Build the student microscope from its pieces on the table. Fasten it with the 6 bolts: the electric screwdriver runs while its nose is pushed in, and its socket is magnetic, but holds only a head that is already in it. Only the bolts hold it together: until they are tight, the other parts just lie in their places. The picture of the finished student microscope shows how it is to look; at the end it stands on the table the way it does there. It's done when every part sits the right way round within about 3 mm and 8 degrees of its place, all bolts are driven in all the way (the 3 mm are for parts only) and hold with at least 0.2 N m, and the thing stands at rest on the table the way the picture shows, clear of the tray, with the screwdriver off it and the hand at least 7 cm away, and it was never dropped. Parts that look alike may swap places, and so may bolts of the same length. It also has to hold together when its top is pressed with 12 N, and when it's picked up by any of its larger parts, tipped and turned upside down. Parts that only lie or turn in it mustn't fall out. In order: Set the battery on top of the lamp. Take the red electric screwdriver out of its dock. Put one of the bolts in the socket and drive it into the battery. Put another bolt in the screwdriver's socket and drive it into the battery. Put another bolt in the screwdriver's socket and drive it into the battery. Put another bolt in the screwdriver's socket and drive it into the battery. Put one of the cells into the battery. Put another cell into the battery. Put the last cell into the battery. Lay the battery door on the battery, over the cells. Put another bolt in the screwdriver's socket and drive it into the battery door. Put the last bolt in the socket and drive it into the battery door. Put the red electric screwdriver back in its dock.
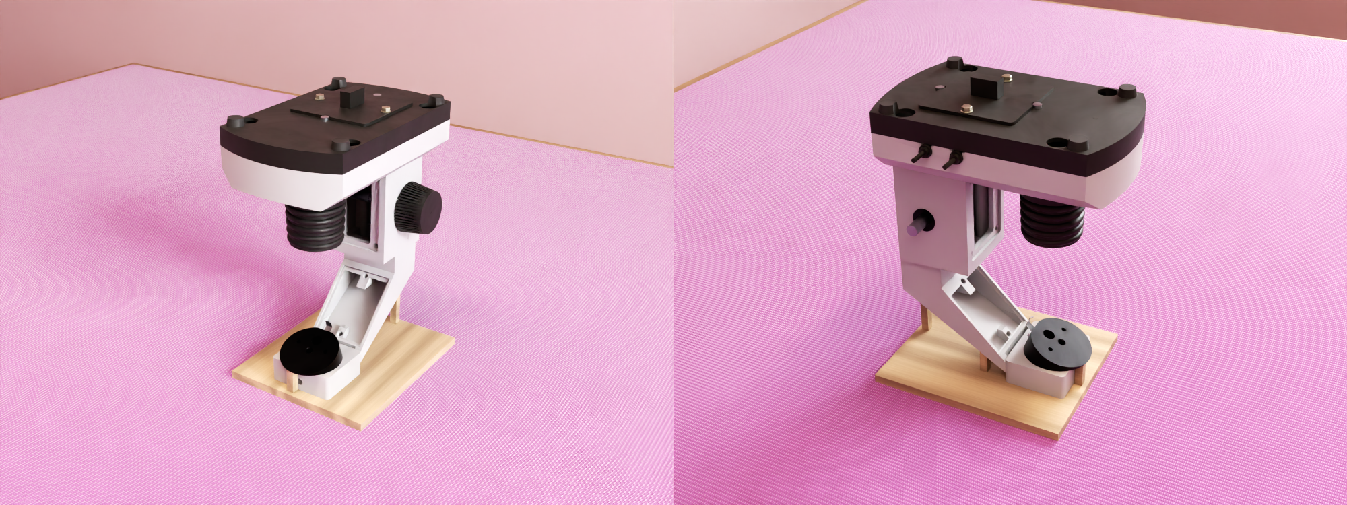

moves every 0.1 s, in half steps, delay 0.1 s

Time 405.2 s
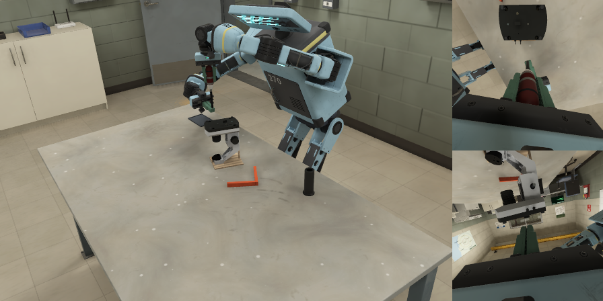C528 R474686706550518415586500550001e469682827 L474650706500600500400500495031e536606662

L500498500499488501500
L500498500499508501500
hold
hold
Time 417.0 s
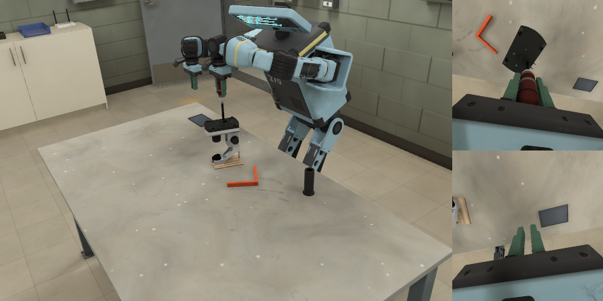C528 R451678763499600500447500585014e461646835 L486658686500600500447500585031e547617640

hold
hold
hold
hold
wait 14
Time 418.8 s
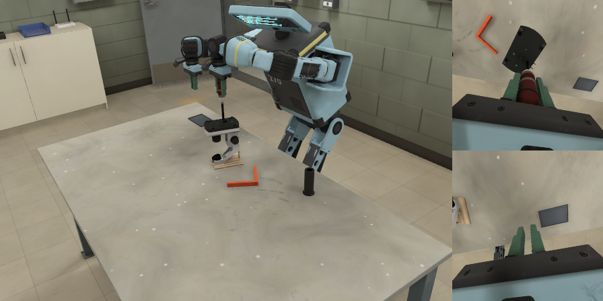C528 R451678762499600500447500585014e461646835 L486658686500600500447500585031e547617640

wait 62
L500508500
L500504500
L500496500
L501488501
L504478496
L513464488
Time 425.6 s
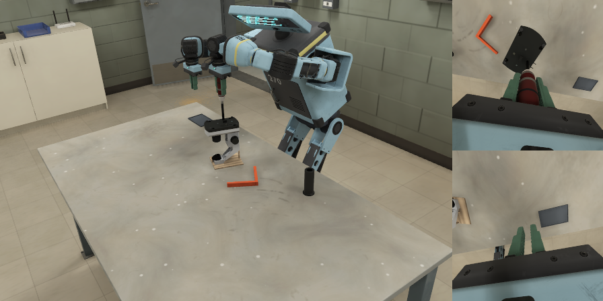C528 R450678762499600500447500585014e461646835 L486657686500600500447500585031e547616641

L528468475
L543482459
L556498442
L565508431e570510443
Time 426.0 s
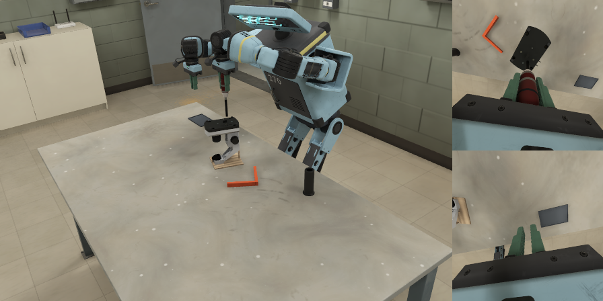C528 R450678763499600500447500585014e461646835 L492651680500600500448500585031e553614636

L569514430
L569514430
L571516429
L571512429
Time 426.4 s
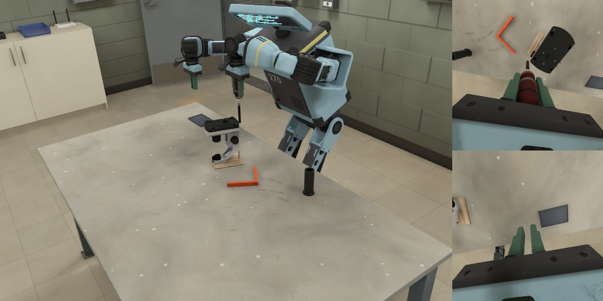C528 R450678762499600500447500585014e461645836 L506654666500600501448499585031e569618624

L572514430e590518465
L571514429
L571512429
L569512427
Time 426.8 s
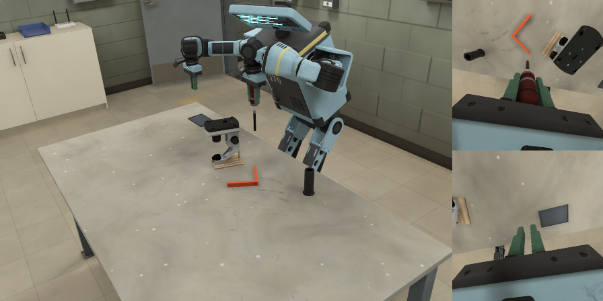C528 R450678762500600500447500585014e461646836 L521657650500600501448499585031e588623616

L569512427
L571512429
L572514430
L571516429499498499500
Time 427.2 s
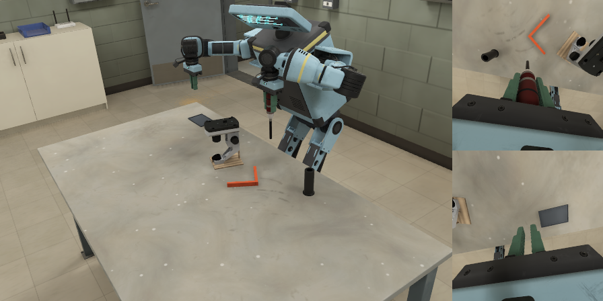C528 R450678762499600500447500585014e461646836 L536660635500600501448499585031e607629614

L571514429
L571514429
L571512429500500500500
L568514432
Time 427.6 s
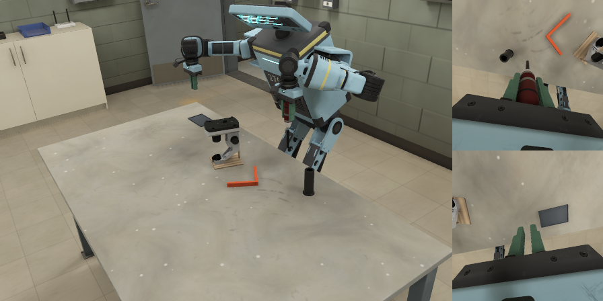C528 R450678762499600500447500585014e461646836 L552664619500600501447500585031e624634616

L563516438
L553522448
L535530464
L521534479
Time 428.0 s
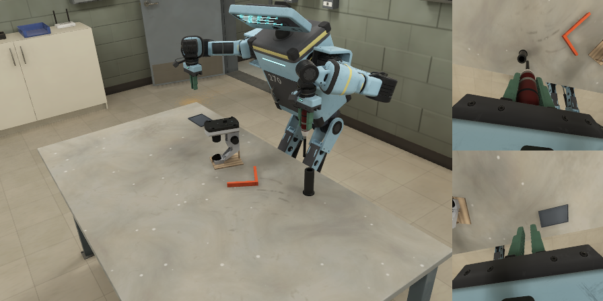C528 R451678762499600500447500585014e461646836 L565668606500600501447499585031e637637619

L509530492
L503520497
L500510500
hold
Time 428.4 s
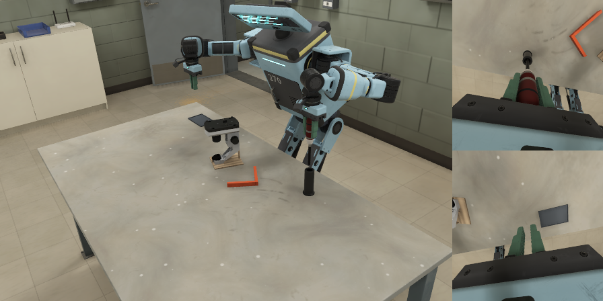C528 R450678762499600500447500585014e461646836 L568674603500600501447500585031e640638621

L499498501
hold
hold
L500498500
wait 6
L501502501
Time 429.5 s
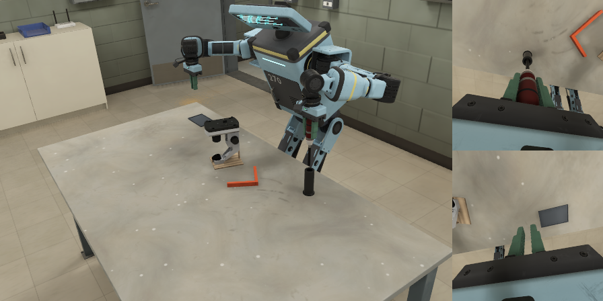C528 R450678762499600500447500585014e461646836 L568675603500600501447500585031e640638621

L501508501
L504518502
L504530502
L504542502
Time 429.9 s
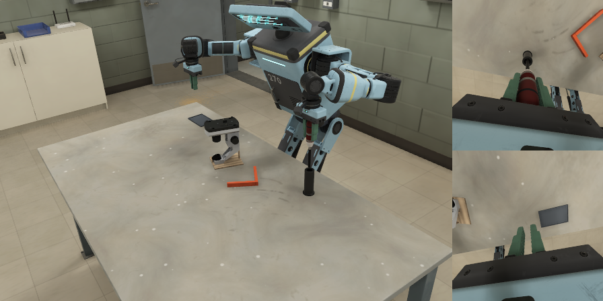C528 R450678762499600500447500585014e461646836 L568678603500600501447500585031e641639621

L503548503
L501552501
L500554500
L500554500
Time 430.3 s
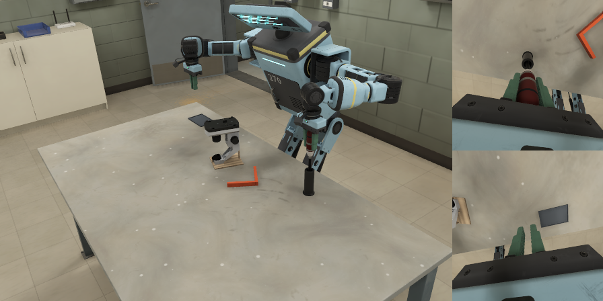C528 R450678762499600500447500585014e461646836 L569689603500600501447500585031e643640622

L500554500
L500550500
L500546500
L500536500
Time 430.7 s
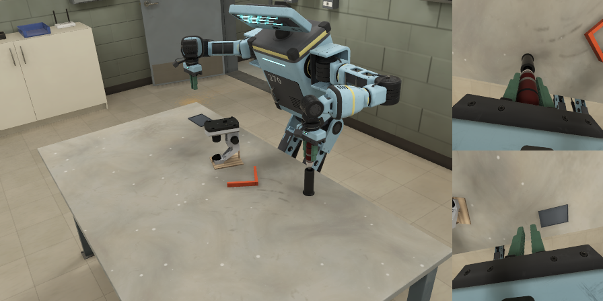C528 R450678762499600500447500585014e461646836 L569700603500600501447500585031e643641622

L500526500
L500516500
L500510500
hold
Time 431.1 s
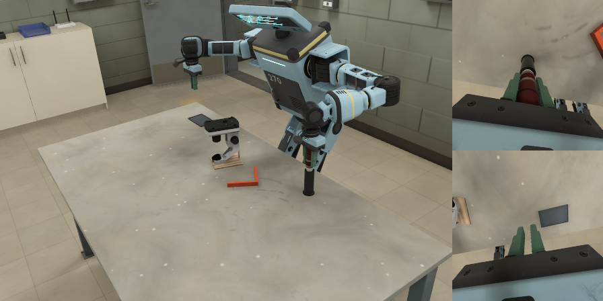C528 R450678762499600500447500585014e461646836 L569706603500600501447499585031e643641622

L499502499
hold
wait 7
L499502499499500501525
hold
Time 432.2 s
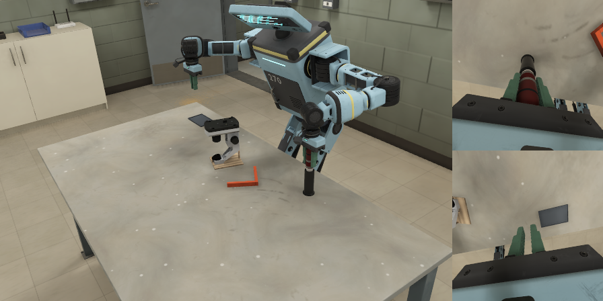C528 R450678763499600500447500585014e461646836 L569706604501600501447499585031e643641622

hold
hold
hold
hold
